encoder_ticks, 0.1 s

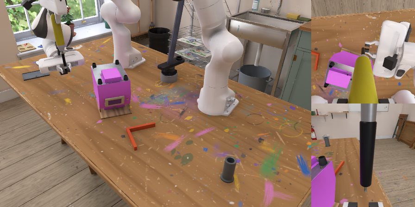R joints 23 17 -12 132 108 73 31, 576 -90 218, 21 97 -16, 98 -21 0, 12. L joints 30 25 13 67 -5 89 38, 585 -73 450, -1 0 -100, -8 -100 0, 34. Camera 1031 974 735, -58 -61 -54, -73 69 0
2313,2247,1914,3548,3276,2875,2400,12,2387,2336,2201,2807,1989,3061,2477,34

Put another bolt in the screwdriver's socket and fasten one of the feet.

2295,2246,1898,3562,3243,2893,2367,12,2370,2314,2221,2834,1982,3056,2334,0
